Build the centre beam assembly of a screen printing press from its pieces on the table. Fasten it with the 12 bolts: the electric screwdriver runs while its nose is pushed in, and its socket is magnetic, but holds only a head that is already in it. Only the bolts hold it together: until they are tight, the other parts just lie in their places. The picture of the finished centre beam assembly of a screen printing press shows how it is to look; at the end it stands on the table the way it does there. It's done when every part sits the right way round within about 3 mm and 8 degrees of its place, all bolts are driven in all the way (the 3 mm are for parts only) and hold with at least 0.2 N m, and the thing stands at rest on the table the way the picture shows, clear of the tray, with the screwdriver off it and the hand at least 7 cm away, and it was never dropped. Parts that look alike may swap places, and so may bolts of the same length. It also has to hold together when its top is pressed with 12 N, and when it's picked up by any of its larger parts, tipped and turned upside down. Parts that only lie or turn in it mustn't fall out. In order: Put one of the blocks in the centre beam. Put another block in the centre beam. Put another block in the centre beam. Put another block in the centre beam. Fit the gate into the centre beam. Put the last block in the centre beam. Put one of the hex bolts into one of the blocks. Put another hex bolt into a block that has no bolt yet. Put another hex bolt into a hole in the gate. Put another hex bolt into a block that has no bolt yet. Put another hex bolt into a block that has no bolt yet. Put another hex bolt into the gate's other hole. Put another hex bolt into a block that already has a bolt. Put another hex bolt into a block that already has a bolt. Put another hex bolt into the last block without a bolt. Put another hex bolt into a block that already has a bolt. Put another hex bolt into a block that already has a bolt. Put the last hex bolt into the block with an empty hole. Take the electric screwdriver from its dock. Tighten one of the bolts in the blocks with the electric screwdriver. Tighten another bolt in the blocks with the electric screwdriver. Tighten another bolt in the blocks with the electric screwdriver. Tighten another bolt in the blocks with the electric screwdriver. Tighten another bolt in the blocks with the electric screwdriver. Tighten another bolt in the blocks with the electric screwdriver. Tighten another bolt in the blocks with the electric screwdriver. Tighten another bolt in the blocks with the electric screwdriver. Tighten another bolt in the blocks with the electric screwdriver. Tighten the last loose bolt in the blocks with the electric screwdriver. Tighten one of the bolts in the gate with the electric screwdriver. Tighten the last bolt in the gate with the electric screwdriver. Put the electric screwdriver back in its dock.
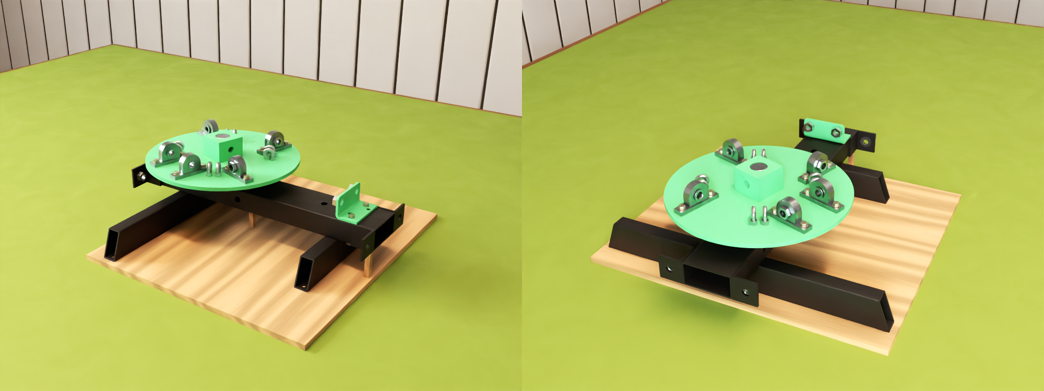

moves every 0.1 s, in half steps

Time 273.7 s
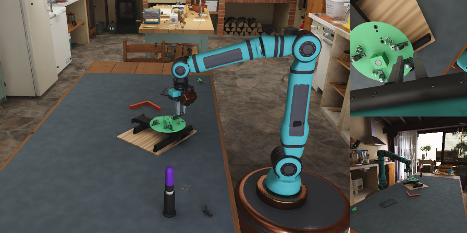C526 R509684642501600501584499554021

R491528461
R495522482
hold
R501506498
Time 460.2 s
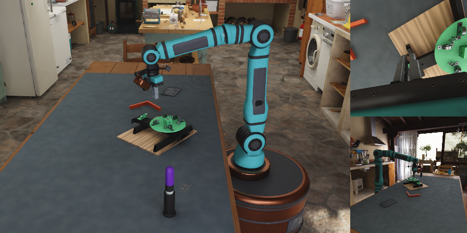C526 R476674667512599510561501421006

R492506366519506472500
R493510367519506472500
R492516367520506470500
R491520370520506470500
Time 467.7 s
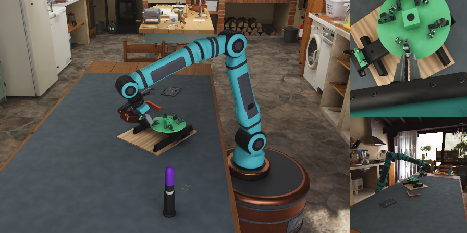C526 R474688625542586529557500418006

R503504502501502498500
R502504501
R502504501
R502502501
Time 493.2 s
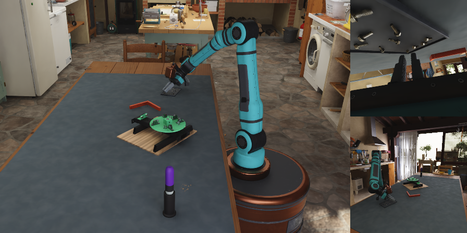C526 R482708781434561455556500417012

R499510494
R501508496
R501504496
R502502497
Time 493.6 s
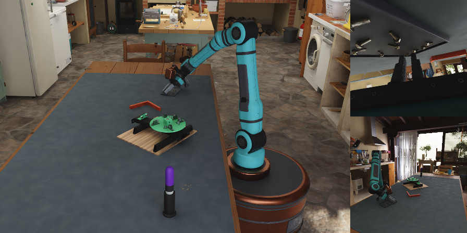C526 R482710781434561455556500417012

R501500498
hold
hold
R501498498500500500487
hold
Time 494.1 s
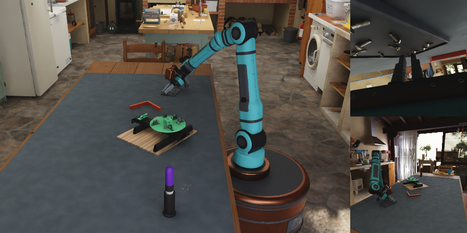C526 R482710781434561455556500417006

hold
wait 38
R501492498
R503476492
R503458481501498498500
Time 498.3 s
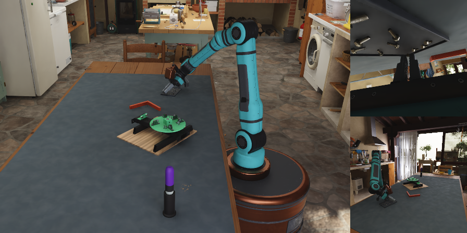C526 R482709780435561455556500417006

R509446458507498493500
R511442435513496485500
R511442410519494479500
R511446396523492474500
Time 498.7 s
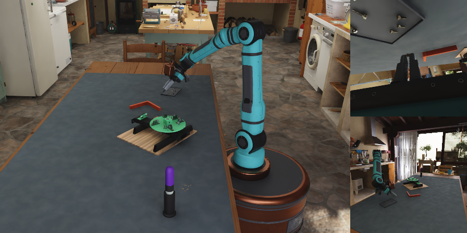C526 R483700769441569459558501419006

R513450384524492473500
R515454380524492473500
R517458376525492473500
R518460373524492475500
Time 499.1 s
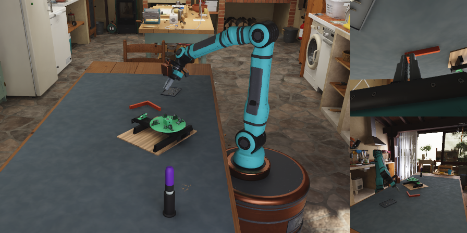C526 R485693750455583467562503422006

R517464374524492476500
R516466374524492476500
R513470374525492476500
R510474373524492478500
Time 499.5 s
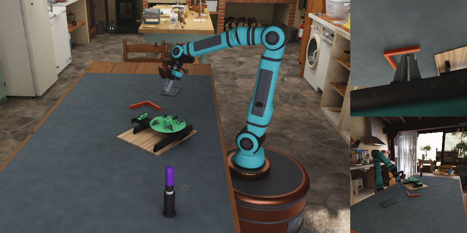C526 R487688729468592478566505425006

R512476373524492478500
R517476373524492479500
R518476373525492479500
R519476372523492478500
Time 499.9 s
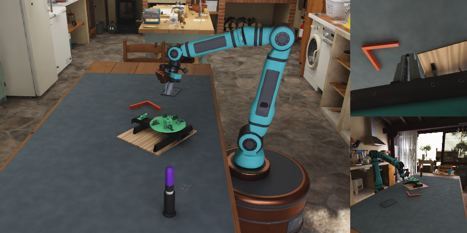C526 R490685708480598490570507429006

R518476372524492478500
R518478374524492479500
R518482376524492479500
R517486373525492479500
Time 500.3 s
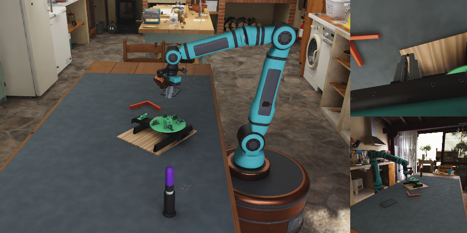C526 R492681688492600504574508433006

R517490373526490478500
R516494371527490479500
R516496368529490478500
R515500368529490479500
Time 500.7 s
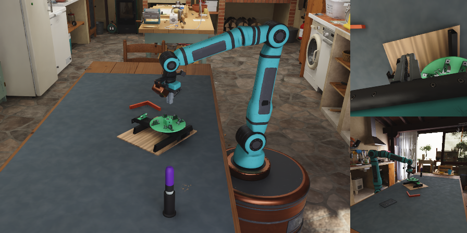C526 R495681667503598520579510439006

R515502371531490478500
R515506378531490479500
R514510391529490479500
R515518409526492482500
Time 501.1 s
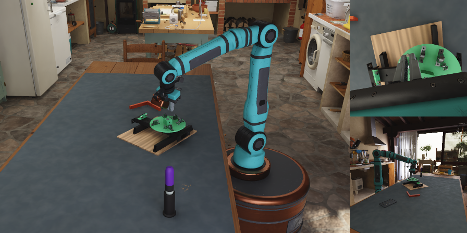C526 R497682647512592537583511446006

R510528436517494486500
R508534461
R505526482
R504516495
